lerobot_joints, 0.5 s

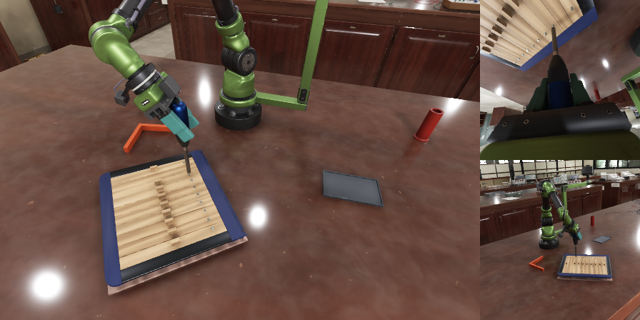R joints 32 20 15 104 -1 92 -157, 353 -11 176, -12 57 -81, -98 -20 0, 40. Camera 785 231 508, -72 -20 -66, -29 96 2
{"j1.pos": 31.7, "j2.pos": 19.5, "j3.pos": 14.5, "j4.pos": 104.2, "j5.pos": -0.9, "j6.pos": 91.7, "j7.pos": -157.0, "grip.pos": 43}

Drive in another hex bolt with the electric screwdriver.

{"j1.pos": 31.6, "j2.pos": 19.3, "j3.pos": 14.6, "j4.pos": 104.1, "j5.pos": -1.3, "j6.pos": 91.8, "j7.pos": -157.1, "grip.pos": 32}
